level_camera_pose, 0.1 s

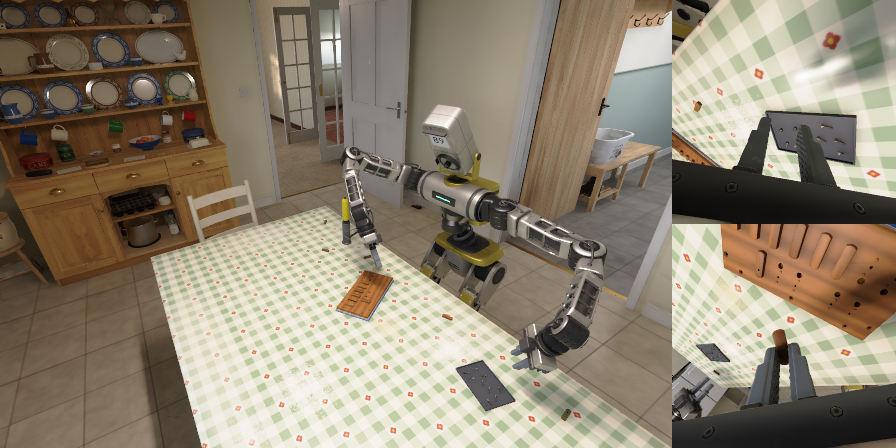R 126 803 1164, 30 83 -46, -3 49 87, 11. L 472 844 727, -26 88 40, -18 36 -91, 29. Base. Camera 936, -2 47 88, 100 5 0
R531701541530583454497549587011 L618711432474588540482536409029 B500500500

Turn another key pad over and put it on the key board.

R530703543527588460461548579000 L625714420483595526514528405029
